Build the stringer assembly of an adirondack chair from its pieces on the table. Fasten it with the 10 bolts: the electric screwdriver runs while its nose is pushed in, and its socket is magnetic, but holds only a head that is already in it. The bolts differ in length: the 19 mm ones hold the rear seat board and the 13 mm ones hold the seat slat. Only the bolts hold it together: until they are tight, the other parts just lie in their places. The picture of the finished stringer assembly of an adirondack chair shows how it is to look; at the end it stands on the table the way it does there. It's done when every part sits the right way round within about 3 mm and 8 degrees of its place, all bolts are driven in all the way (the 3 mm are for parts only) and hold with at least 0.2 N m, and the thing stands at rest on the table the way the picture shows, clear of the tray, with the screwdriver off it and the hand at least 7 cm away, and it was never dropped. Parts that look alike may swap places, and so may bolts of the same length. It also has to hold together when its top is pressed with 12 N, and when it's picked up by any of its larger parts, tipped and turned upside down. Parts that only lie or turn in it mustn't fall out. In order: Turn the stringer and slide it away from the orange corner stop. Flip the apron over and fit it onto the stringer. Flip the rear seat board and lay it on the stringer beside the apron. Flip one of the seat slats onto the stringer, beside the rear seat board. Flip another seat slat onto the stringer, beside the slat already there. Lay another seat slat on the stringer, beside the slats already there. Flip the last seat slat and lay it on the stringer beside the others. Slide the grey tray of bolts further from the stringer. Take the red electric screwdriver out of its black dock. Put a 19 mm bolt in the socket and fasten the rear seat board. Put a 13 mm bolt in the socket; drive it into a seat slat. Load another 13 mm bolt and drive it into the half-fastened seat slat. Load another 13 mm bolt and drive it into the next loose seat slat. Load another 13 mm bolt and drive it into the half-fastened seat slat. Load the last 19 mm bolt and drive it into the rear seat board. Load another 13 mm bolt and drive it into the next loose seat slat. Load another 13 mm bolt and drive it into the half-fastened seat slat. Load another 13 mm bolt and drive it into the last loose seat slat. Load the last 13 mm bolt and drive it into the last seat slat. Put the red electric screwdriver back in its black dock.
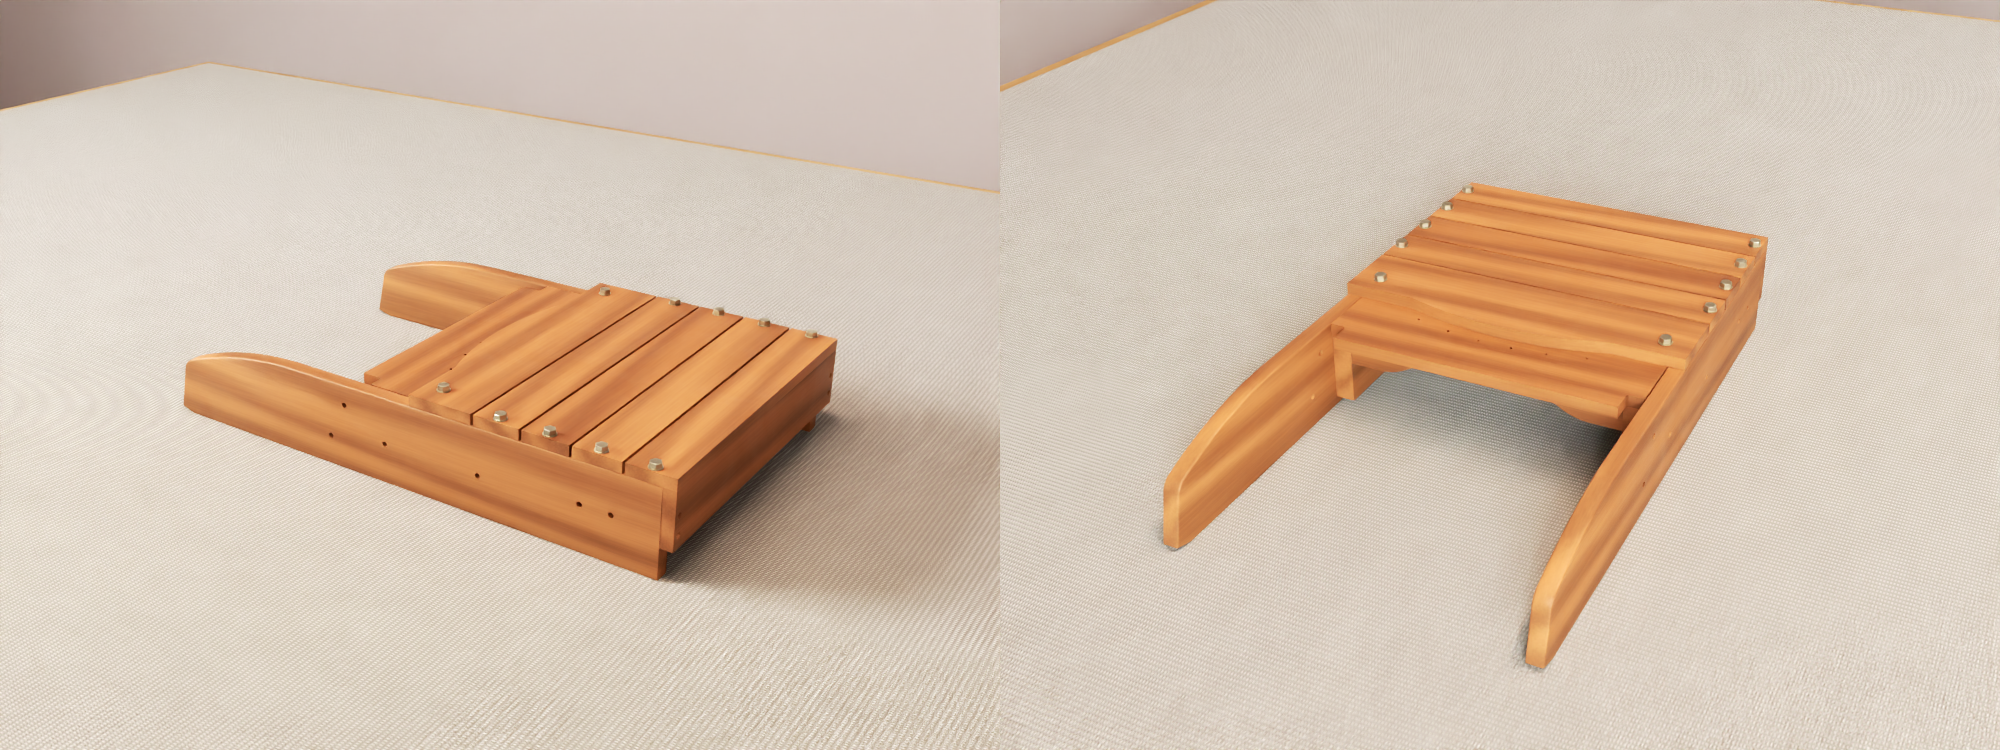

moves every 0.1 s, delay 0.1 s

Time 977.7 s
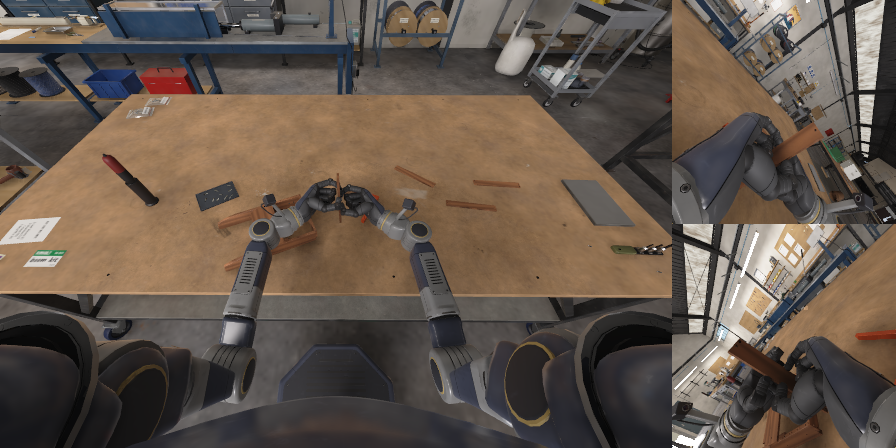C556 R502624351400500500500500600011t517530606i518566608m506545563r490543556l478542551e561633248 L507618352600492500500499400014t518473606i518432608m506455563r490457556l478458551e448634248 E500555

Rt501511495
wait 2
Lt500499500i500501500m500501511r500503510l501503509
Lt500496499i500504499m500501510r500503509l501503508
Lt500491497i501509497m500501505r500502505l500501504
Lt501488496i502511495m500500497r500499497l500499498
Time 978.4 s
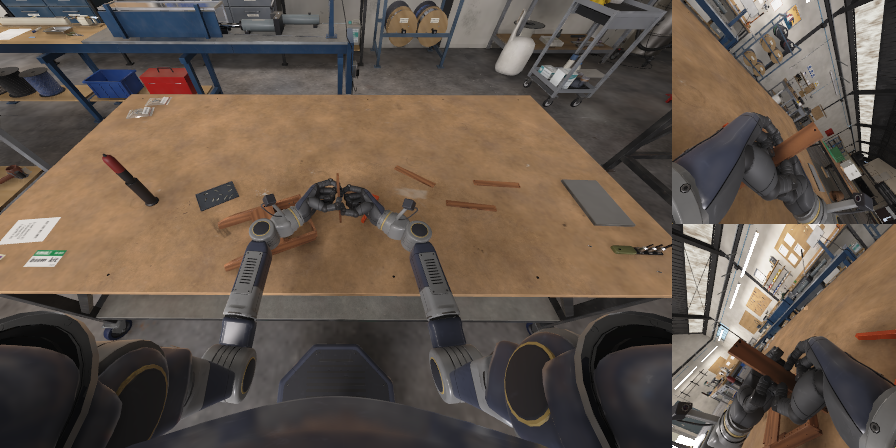C556 R502624351400500500500500600011t517530606i518566608m506545563r490543556l478542551e561633248 L507618352600492500500499400012t518472606i518433608m506457571r490460563l479461557e448634248 E500555

Lt501489496m500500497r500500497
Ri502488494 Lt501488496i502510496m500500497r500500497l501499498
Lm500500497r500499497l500499498
Lt501489495i501511495r500499497l500499498
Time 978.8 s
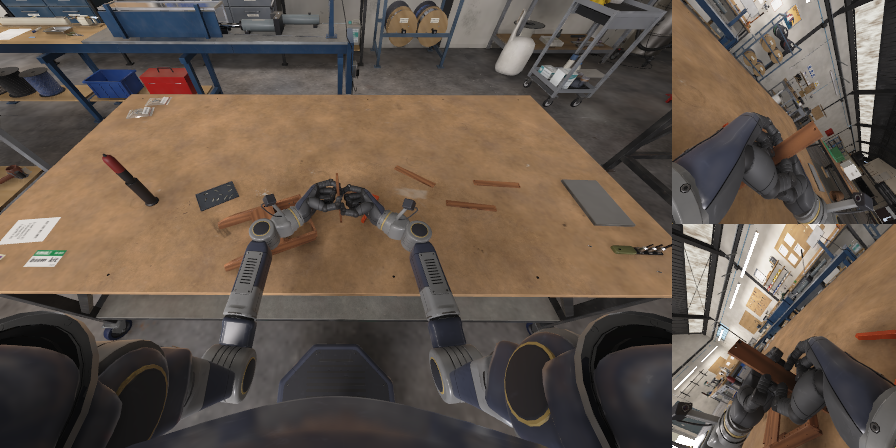C556 R502624351400500500500500600011t517530606i518566608m506545563r490543556l478542551e561633248 L507618352600492500500499400009t518469606i518435607m506456569r490459561l479460555e448634248 E500555

Lm500500497r500499497l500500498
Lm500500497l500499498
Lm500499498r500499498
Lm500499498
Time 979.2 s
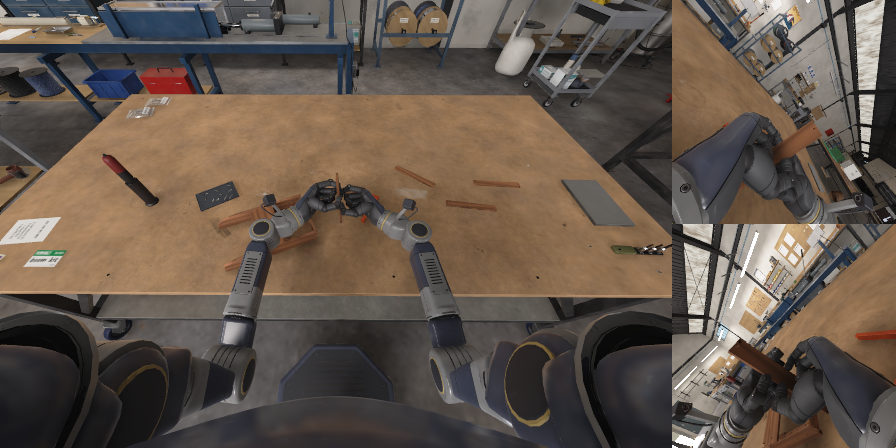C556 R502624351400500500500500600011t517530606i517566608m506545563r490543556l478542551e562633248 L507618352600492500500499400009t518469606i517434607m506456565r490458557l479459552e448634248 E500555

Lm500499499l500500499
Ri502489495
Lr499499499
Rt501507497i502492497
Rt500502499i500498499
Rt500499500i500501500
Rt499497500i499502500
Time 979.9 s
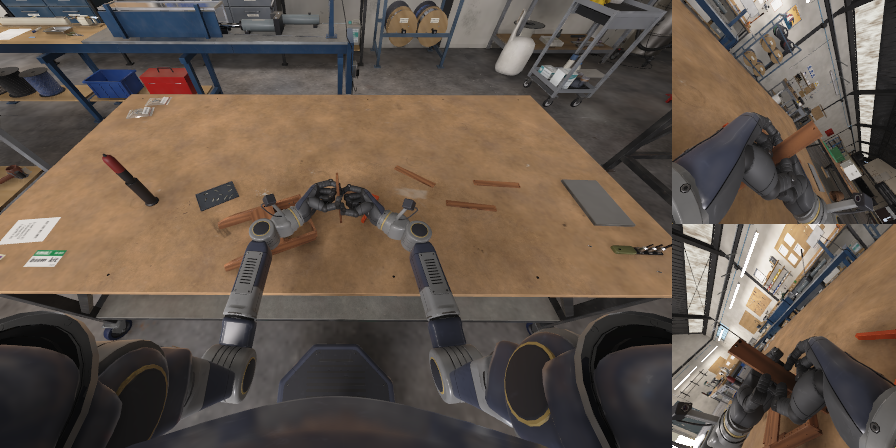C556 R502624351400500500500500600011t518530606i518566608m506545563r490543556l478542551e561633248 L507618352600492500500499400009t518469606i517434607m506455563r490457556l478458551e448634248 E500555

Rt499496500i499504500
Rt499496500
Rt500497500i500502500m500500501r500500501l500500501
R500500499t500498500m500499505r500500503l500499504
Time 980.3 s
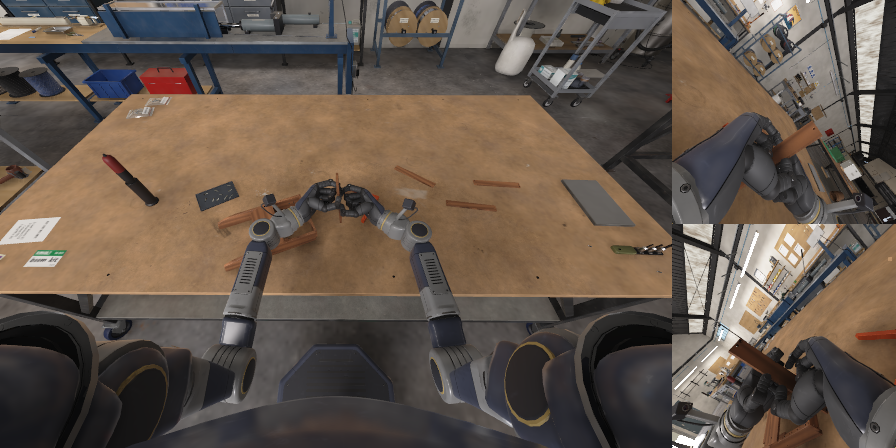C556 R502624351400500500500500600017t517526606i517570608m506545563r490543556l478542551e561633248 L507618352600492500500499400009t518469606i517434607m506455563r489457556l478458551e448634248 E500555

Rt500496500i500502500m500499506r500497505l500499503
Rm500500506r500498506l501498505
Rm500500506r500499503l500500503
Rm500500505r500500502l500500503
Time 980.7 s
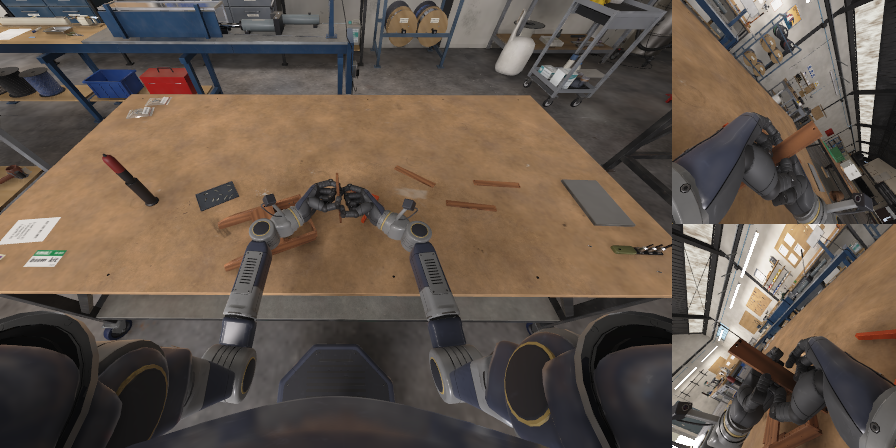C556 R502624351400500500500500600021t517522606i517572608m506544569r490540561l478540555e561633248 L507618352600492500500499400009t518469606i517434607m506455563r489457556l478458551e448634248 E500555

R501499499m500499504r500499503l500500502
R506499499
R513499499m500500501r500500502
R519499499r500501502l501499502
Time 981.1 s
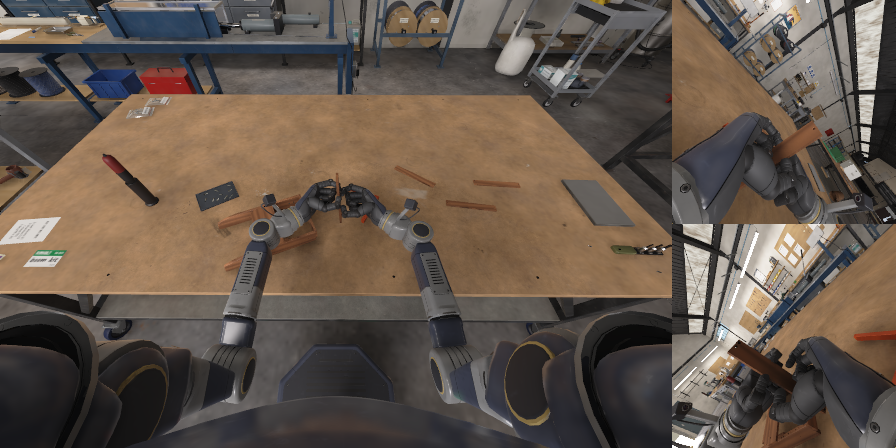C556 R504624351400500500500500600021t517522606i517572608m506543574r490539565l478540558e562633248 L507618352600492500500499400009t518469606i517434607m506455563r489457556l478458551e448634248 E500555

R522499499
R519500499
R514500499
R507499499
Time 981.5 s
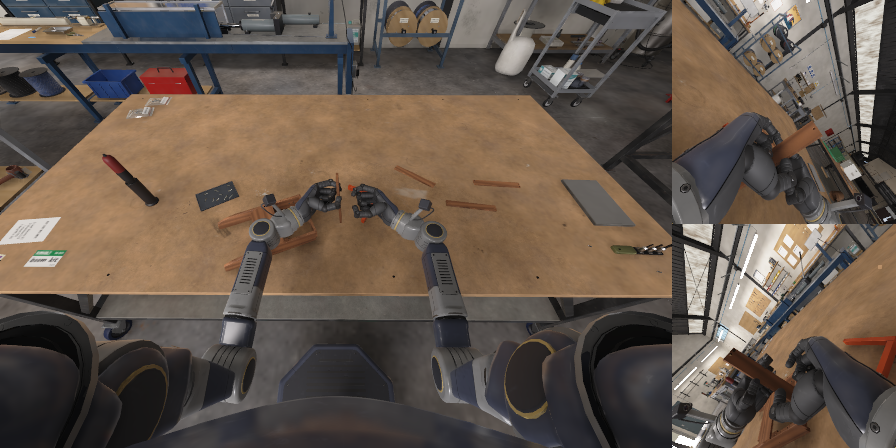C556 R513624351400500500500500600021t517522606i517572608m506544574r490540566l479539560e562633247 L507618352600492500500499400009t518469606i517434607m506455563r489457556l478458551e448634248 E500555

hold
hold
hold
Re487501502
hold
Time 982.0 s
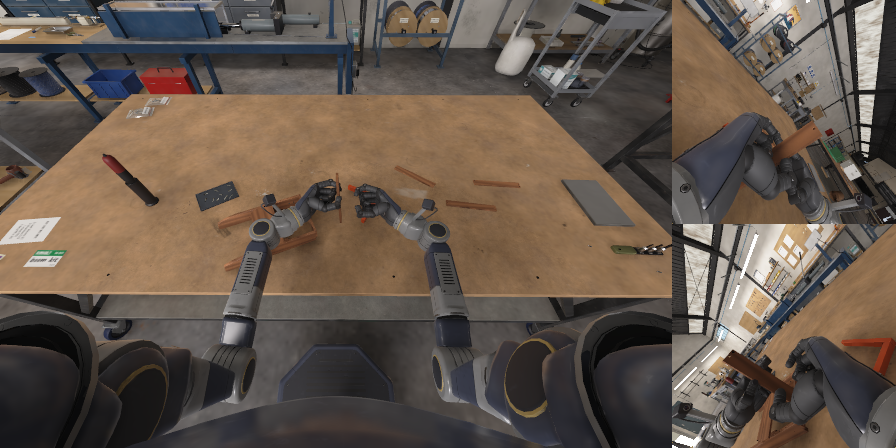C556 R514624351400500500500499600021t517522606i517572608m506544574r490540566l479539560e562633248 L507618352600492500500499400009t518469606i517434607m506455563r489457556l478458551e448634248 E500555

hold
hold
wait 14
R501499499
R505497497501501496500
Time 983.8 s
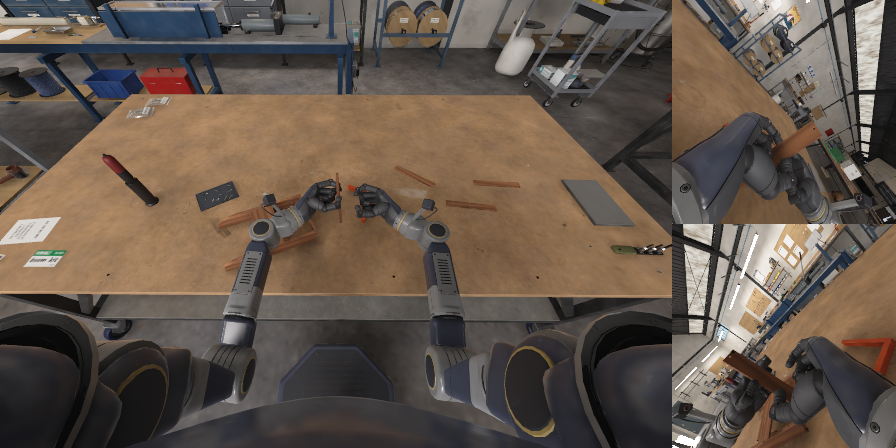C556 R514624351400500500500500600021t517522606i517572608m506544574r490540566l479539560e559633248 L507618352600492500500499400009t518469606i517434607m506455563r489457556l478458551e448634248 E500555

R511494495502502491500
R519490491503502484500
R526487488503503479500
R530485487504505475500
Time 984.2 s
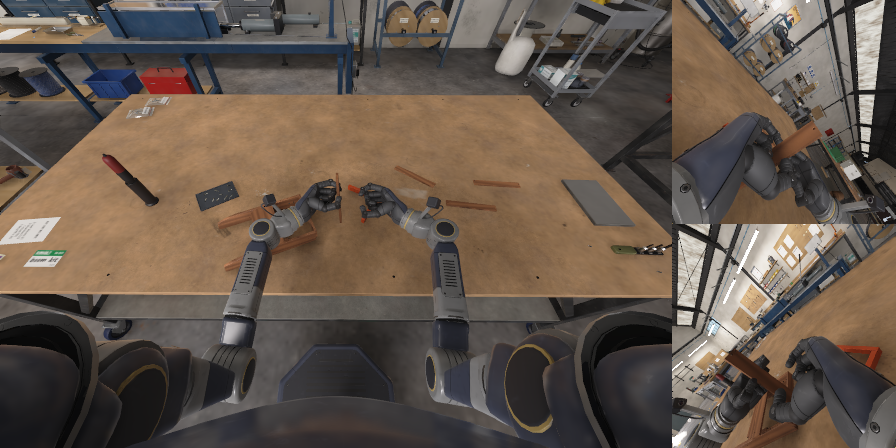C556 R519622349401514502502497600021t517522606i517572608m506544574r490540566l479539560e559634246 L507618352600492500500499400009t518469606i517434607m506455563r489457556l478458551e448634248 E500555

R532484486505505473500 L498500499501501502500
R533483485505504472500 L494502499502503505500
R533484486505504471500 L490503500504506509500
R533485486505504471500 L486504501507508512500
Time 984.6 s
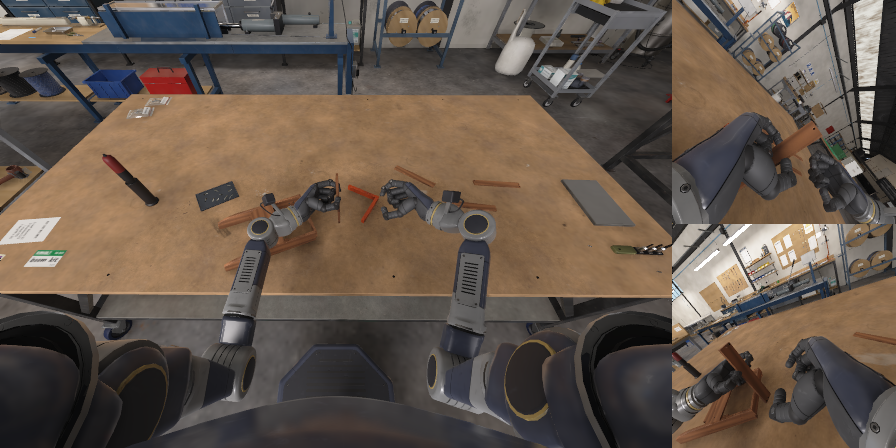C556 R533617344414550512507488599021t517522606i517572608m506544574r490540566l479539560e559634246 L506618352600495498498500400009t518469606i517434607m506455563r489457556l478458551e447633249 E500555

R532485486505504471500 L484505501509510515500
R531485486505504472500 L482505501509511517500
R530486486505504472500 L482505501509511517500
R530486486505504471500 L483506501510511517500
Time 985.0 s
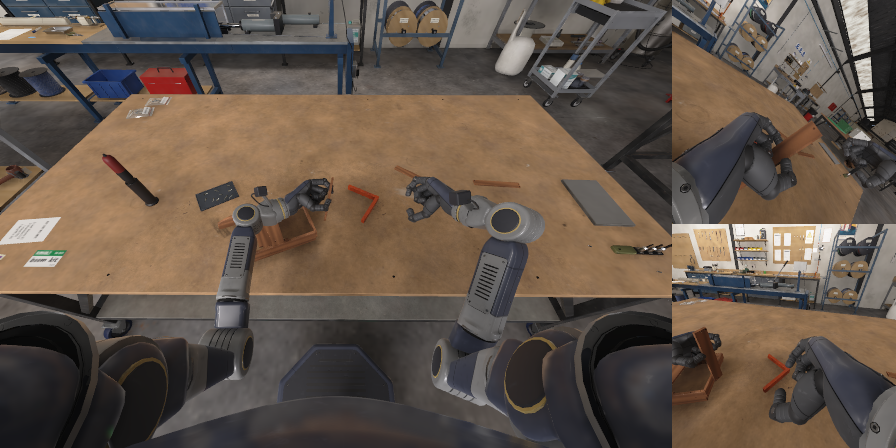C556 R549612338445580522507478597022t517522606i517572608m506544574r490540566l479539560e563633250 L499622352597518484482510402009t518469606i517434607m506455563r489457556l478458551e445632258 E500555

R530486486505504472500 L483506501510512517500
R527488488505504474500 L483505500509512517500
R523491490504504478500 L484505500509511517500
R517493492502503484500 L484506500510511517500
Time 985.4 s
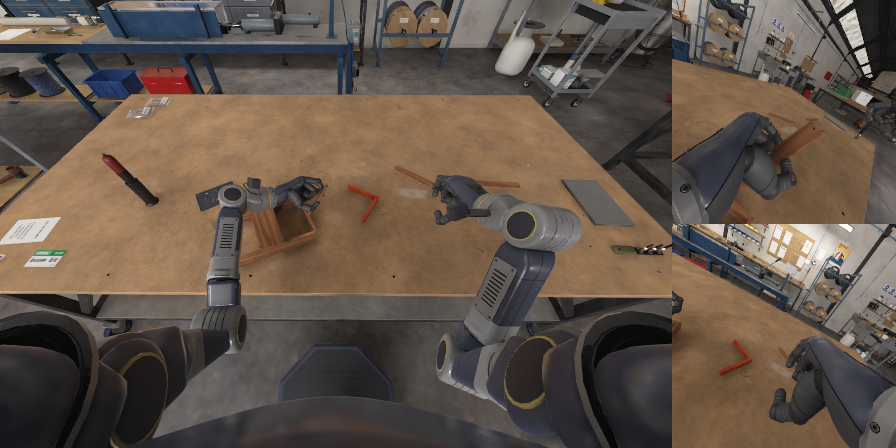C556 R563607333483593532503468595021t517522606i517572608m506544574r490540566l479539560e565632252 L491625352585544473462516409009t518469606i517434607m506455563r489457556l478458551e440628268 E500555

R510496494501501490500 L484506500510511517500
R504498497 L484506500509511517500
R501499498 L484506499509511517500
L484506499510511517500
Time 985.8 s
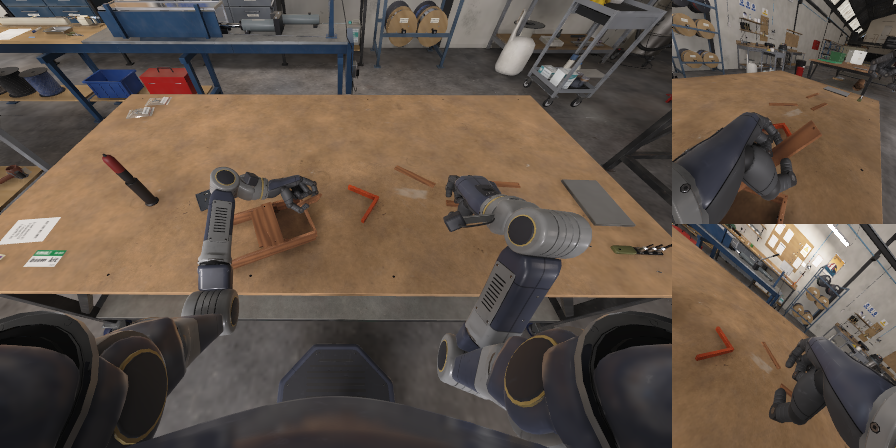C556 R569605331500594534500466594021t517522606i517572608m506544574r490540566l479539560e565632251 L483629352566568468444516419009t518469606i517434607m506455563r489457556l478458551e436624275 E500555

L484507499510511517500
L484507499509511517500
L484507499509511517500
L485507499510511517500
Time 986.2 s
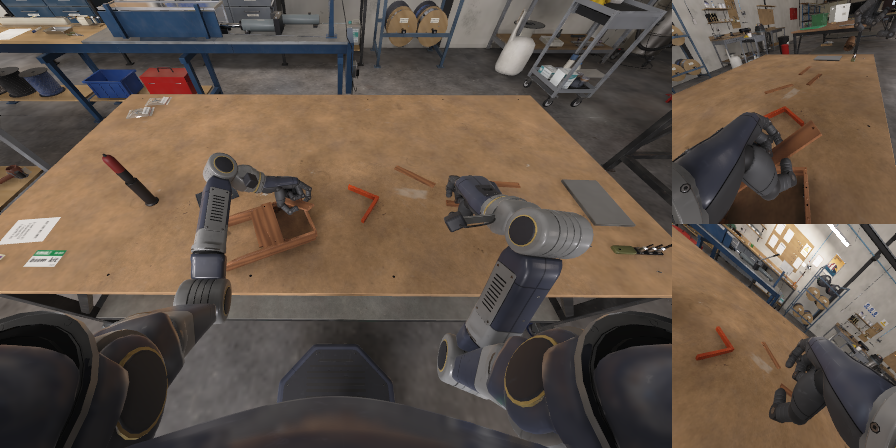C556 R569605331500594534500466594021t517522606i517572608m506544574r490540566l479539560e566632251 L475633352540587470428511432009t518469606i517434607m506455563r489457556l478458551e432620280 E500555

L485507498510511517500
L484507498509511517500
L485507498509511517500
L486508497509511517500
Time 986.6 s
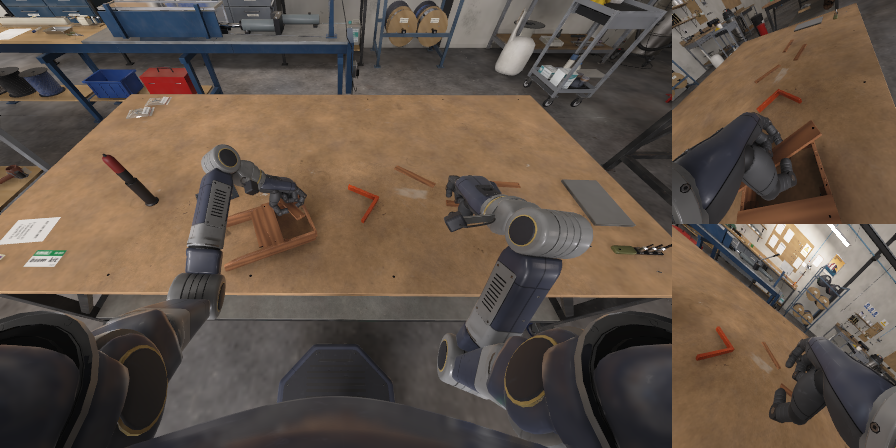C556 R569605331499594534500466594021t517522606i517572608m506544574r490540566l479539560e566632251 L467637353512597479416499446009t518469606i517434607m506455563r489457556l478458551e429618281 E500555

L486511497509510516500
L488515498508509512500
L491518499507507508500
L494520499505505504500
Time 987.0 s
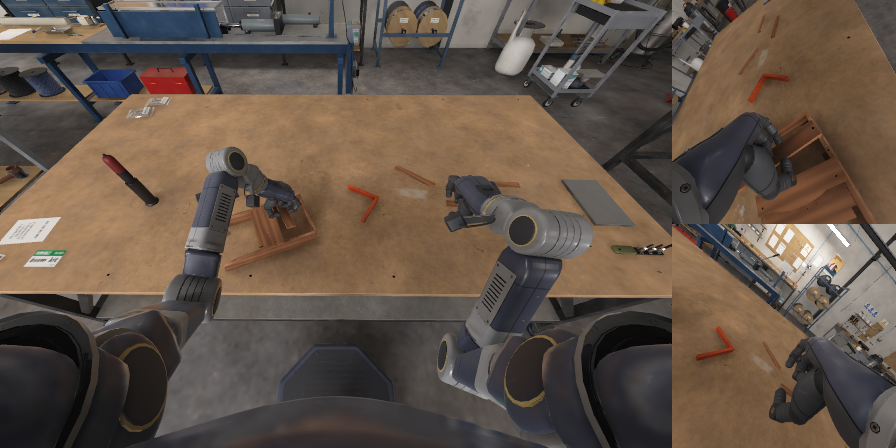C556 R569605331499594534500466594021t517522606i517572608m506544574r490540566l479539560e566632251 L460643352488599492410485458009t518469605i517434607m506455563r489457556l478458551e428619279 E500555

L497520499503503500500
L499516499502502498500e498504493
L500510499
L499504499
